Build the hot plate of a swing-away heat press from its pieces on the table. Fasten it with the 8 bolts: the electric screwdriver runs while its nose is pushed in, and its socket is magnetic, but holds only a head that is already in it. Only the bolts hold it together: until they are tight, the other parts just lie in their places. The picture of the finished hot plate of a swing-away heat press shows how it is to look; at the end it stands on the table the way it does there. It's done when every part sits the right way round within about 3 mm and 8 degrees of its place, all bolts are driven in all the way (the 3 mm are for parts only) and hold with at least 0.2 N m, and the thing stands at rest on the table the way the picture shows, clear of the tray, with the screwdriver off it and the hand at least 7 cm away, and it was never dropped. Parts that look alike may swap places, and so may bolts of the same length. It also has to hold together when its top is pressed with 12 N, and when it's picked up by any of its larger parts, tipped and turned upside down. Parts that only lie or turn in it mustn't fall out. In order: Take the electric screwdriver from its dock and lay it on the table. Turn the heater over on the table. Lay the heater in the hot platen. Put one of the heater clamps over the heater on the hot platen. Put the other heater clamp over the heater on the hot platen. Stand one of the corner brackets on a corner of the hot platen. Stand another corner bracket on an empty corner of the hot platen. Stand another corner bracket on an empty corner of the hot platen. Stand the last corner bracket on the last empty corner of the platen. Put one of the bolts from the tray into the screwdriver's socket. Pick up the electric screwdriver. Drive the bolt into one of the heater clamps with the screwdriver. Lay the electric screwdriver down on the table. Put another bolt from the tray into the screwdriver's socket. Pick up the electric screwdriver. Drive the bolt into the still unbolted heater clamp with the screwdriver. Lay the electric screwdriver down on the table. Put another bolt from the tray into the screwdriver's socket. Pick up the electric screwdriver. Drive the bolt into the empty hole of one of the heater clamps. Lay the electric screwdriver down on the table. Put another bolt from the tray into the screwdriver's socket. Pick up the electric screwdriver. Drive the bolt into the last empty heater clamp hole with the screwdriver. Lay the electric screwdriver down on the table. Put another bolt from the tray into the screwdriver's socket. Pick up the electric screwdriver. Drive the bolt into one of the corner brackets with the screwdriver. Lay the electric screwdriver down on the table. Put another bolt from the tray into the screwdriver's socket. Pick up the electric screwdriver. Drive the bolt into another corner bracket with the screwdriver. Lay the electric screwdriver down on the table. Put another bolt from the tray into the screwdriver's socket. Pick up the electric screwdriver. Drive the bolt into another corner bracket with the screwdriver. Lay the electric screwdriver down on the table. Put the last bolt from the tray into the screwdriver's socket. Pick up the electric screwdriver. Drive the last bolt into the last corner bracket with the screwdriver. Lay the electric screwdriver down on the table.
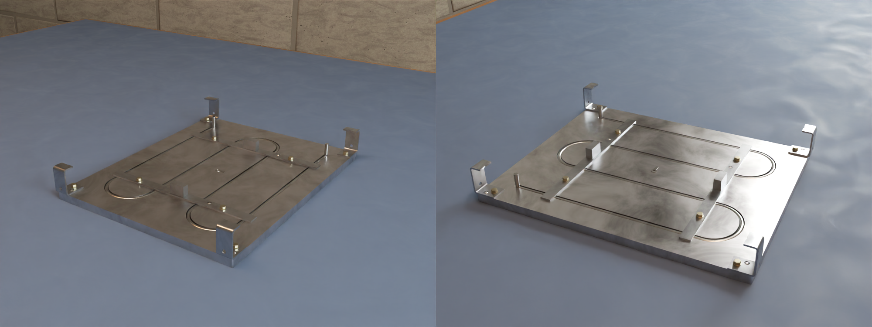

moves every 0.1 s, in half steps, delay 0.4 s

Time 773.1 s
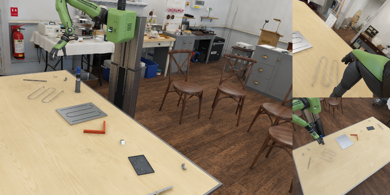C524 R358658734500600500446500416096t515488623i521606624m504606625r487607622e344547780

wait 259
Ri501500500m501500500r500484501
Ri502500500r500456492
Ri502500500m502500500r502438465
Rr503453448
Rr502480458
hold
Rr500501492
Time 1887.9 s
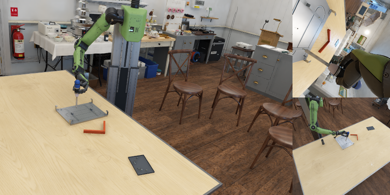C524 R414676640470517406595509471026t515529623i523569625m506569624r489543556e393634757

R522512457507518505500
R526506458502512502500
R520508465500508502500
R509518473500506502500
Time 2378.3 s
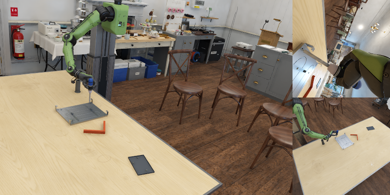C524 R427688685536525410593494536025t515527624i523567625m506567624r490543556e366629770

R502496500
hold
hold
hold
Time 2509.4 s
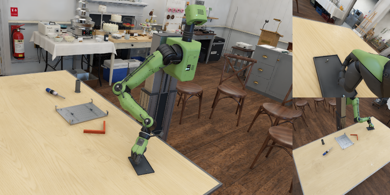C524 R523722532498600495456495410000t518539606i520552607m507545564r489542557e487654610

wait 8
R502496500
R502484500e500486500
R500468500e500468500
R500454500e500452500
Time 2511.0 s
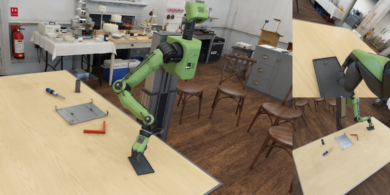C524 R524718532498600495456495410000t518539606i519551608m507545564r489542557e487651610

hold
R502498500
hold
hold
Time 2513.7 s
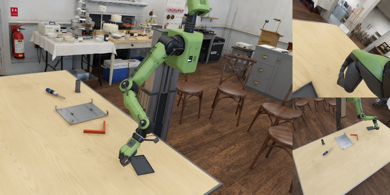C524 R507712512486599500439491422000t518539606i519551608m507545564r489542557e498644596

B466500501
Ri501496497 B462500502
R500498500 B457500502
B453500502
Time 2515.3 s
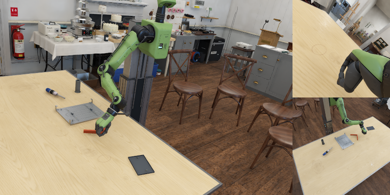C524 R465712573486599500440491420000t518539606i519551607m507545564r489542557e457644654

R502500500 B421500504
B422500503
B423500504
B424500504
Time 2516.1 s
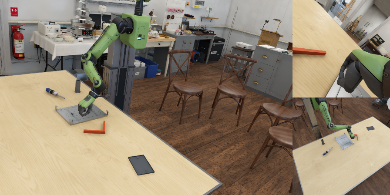C524 R429712623486599499442491419000t518539606i519551607m507545564r489542557e419644704

B434500503
B438500503
B442499503
B446499503
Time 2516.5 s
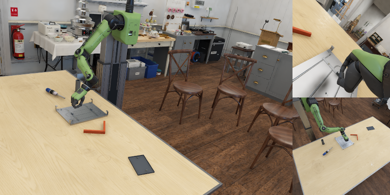C524 R412712647486599499443491418000t518539606i519551607m507545564r489542557e401644727

R500500498 B450500501
R496500499t500502500 B454500499
R493500503 B459500501
R500500500 B464500502
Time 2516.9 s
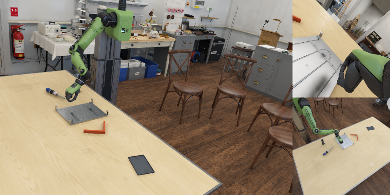C524 R398712666486599499444491418000t518539606i519551607m507545564r489542557e386644747

B469500501
B474500501
Rt500502499 B479500501
B484500501
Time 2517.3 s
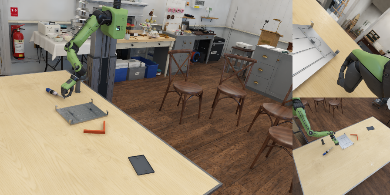C524 R386712681486599498444491418000t518539606i519551607m507545564r489542557e373644762

R500500500 B490500501
hold
R500502500
hold
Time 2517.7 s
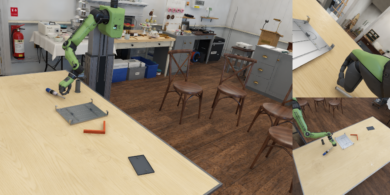C524 R380712688486599498444491418000t518539606i519551607m507545564r489542557e366644771

hold
R498498502
hold
hold
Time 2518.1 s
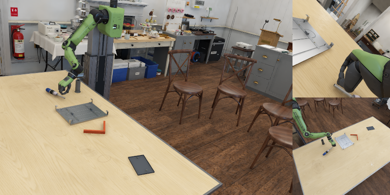C524 R379712689486599499444491417000t518539606i519551607m507545564r489542557e365644773

hold
hold
hold
hold
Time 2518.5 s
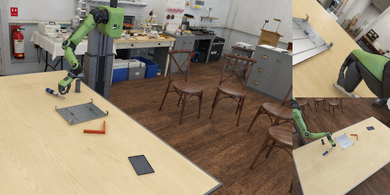C524 R379712690486599498444491417000t518539606i519551607m507545564r489542557e365644773

R500500500500500500500
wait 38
R502502500
R508510503502500498500
R513520504505500497500
R517532507507500495500
R519536509507500495500
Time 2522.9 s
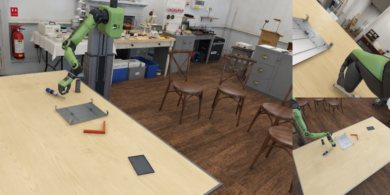C524 R379712690486599499444491417000t518539606i519551607m507545564r489542557e365644773

R512534510507502495500
R505526509
R499518506502500498500
R495512505
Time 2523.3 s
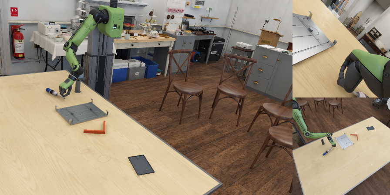C524 R382717691488599502444495417000t518539606i519551607m507545564r489542557e368646773

hold
R498502502
R500500500
hold
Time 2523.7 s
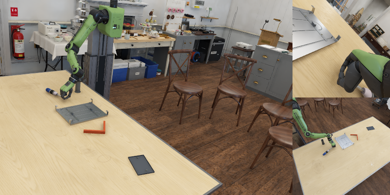C524 R383722692490599505443498418000t518539606i519551607m507545564r489542557e371648773

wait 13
R497500504
R493498505
R493498505
R493498505498500500500
hold
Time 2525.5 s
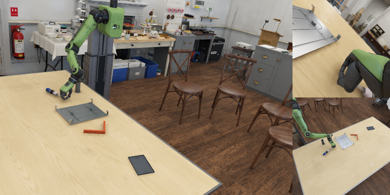C524 R382722693490599505444498417000t518539606i519551607m507545564r489542557e371648774

R495500503
R495500503
R495500503
R495502503
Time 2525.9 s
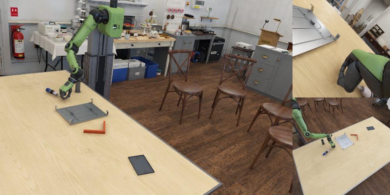C524 R381722694490599504444498418000t518539606i519551607m507545564r489542557e369648774

hold
R497502504
R500502502
R498504502
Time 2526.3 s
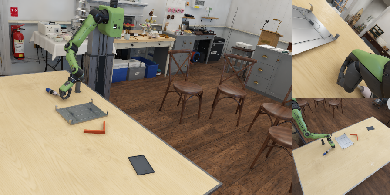C524 R380722694490599504444497418000t518538606i519551607m507545564r489542557e369647775

R498504502
R500502502498500498500t499502500
R500502502493500495500
R496500501488500490500
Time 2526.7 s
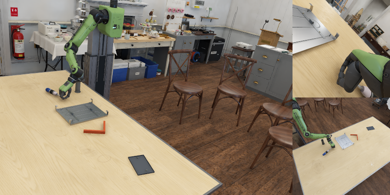C524 R380723694490599504443497418000t518538606i519551607m507545564r489542557e369647775

R494498501484500485500t499502499
R494498499485500483500
R494498497486500485500
R495498495490500490500
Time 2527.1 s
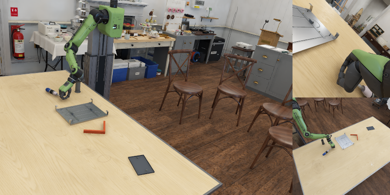C524 R380723694492600502443497418000t518538606i519551607m507545564r489542557e368647776

R495498495493500493500
R493498495496500497500
R493498493
R493498493
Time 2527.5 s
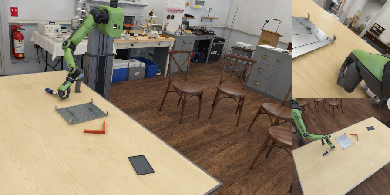C524 R379723694502600492443494418000t518538606i519551607m507545564r489542557e363645778

R495498493
R495500493
R495500493500500500500
R495500495
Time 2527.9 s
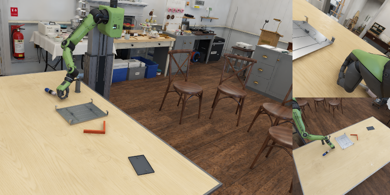C524 R378723692504599488443493418000t518538606i519551607m507545564r489542557e361644778

R496498497500500500500
R496498497
hold
R498498500500500500500
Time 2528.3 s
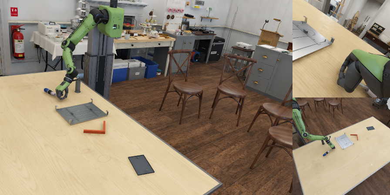C524 R377723691504599488443492418000t518538606i519551607m507545564r489542557e362644777

hold
R500500502
hold
R502500500
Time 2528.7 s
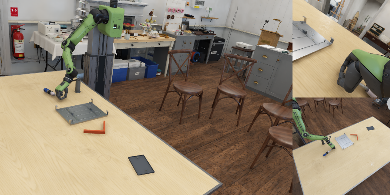C524 R376723690504599488443492418000t518538606i519551608m507545564r489542557e362644777

R504500499502500502500
R505500497504500503500
R507500495503500505500
R507500497
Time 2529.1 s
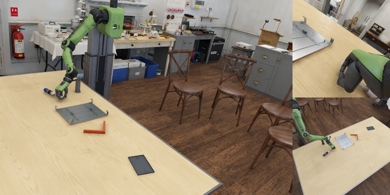C524 R376723690504599488443492418000t518538606i519551607m507545564r489542557e362644777

Rt501504498i500498500
hold
R500500500500500500500t501504498
Rt501504499
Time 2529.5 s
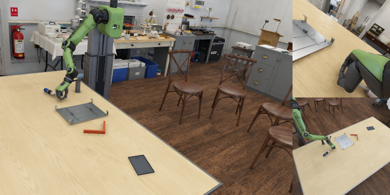C524 R377723690502599489443492418000t517538606i520550606m507545564r489542557e364645776

hold
hold
Rt500501499i500501500m500499503r501499502
Rt500496499i499507500m499500505r501498506
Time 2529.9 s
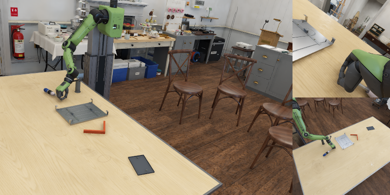C524 R377723689501599490443492418000t518539606i519550607m507545564r489542557e364645776

Rt500494501i499510501m499499508r501498507
Rt500495501r500499506
Rm500499504
Rt500499500m500500502
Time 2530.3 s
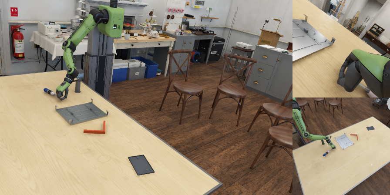C524 R377723689501599490443492418000t518540606i519550607m507544565r490542558e364645776

hold
hold
hold
hold
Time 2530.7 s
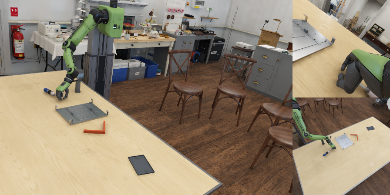C524 R377723689501599490443492418003t517534607i518560608m506543573r490540566e364645776

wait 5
R500494500
R500486502498500502500
R497476504
R495464507495500503500
R488458510495500503500
R483458513493500503500
R483464515493500503500
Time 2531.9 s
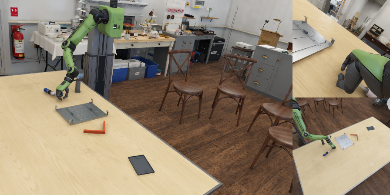C524 R377721690501599489443492418003t517534607i518560608m506543574r490540566e363644776

R485474514
R490486510
R497494504
R500498500500500500500
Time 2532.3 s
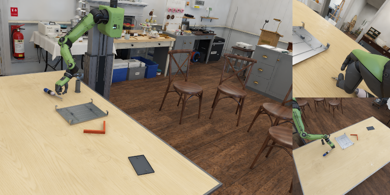C524 R374713692498599485443487419003t517534607i518560608m506543574r490540566e356639777

hold
hold
hold
hold
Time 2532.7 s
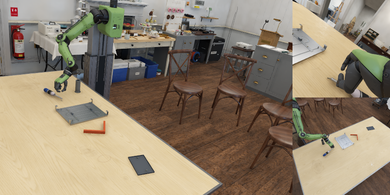C524 R373710693498599484443485419003t517534607i518560608m506543574r490540566e351634778

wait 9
Rt500499501i499501501m500500501
Rt500493508i499509510m500502508
Rt500479516i499524517m499511532
Rt501464516i502536514m499540547
Rt500466508i505531505m499552540
Rt498476500i505519499m501542518
Rt497488498i504509498m501525502
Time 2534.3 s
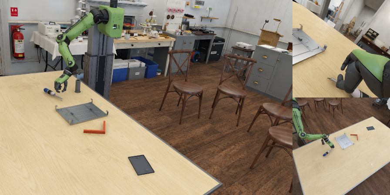C524 R373710693498599484443485419011t518529612i517567616m506544579r490540566e351634778

Rm501514499
hold
Ri501500500
hold
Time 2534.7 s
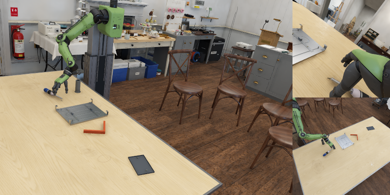C524 R373710693498599484443485419093t517491624i522604625m505595626r490540566e351634778

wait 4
R500496500
R500486500e500488500
R500472502e502472500
R500456500e502456500
R500444500e500446500
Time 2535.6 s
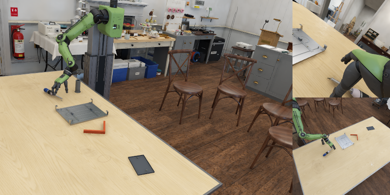C524 R373710693498599484443485419096t515488623i524605624m506606625r490540566e351634778

R500436500e500438500
R500434500e502434500
R500436500e508434501
R500440500e510436504
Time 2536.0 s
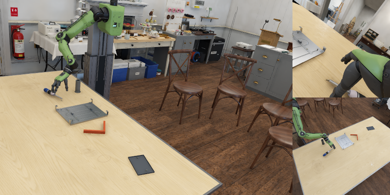C524 R373705693498599484443485419096t515488623i524605624m506606625r490540566e351629778

R500450500e513442504
R500462500e515456507
R500478500e515472507
hold
